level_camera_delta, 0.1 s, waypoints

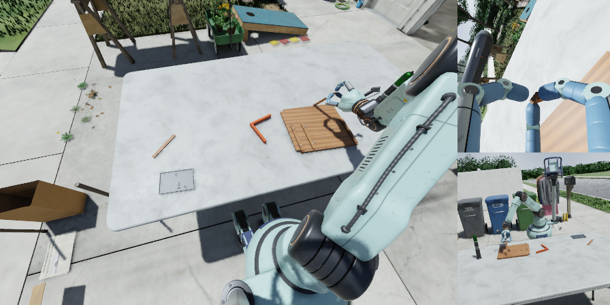R 497 501 589, -14 35 93, 5 94 -35, 15, tips 0 -15 131, 14 7 131, -14 7 131. Base. Head -14 62. Camera 650, 0 88 47, 100 0 0

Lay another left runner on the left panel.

R507517456500499501497t500499500i499501499m503500499 B500501500 E499499
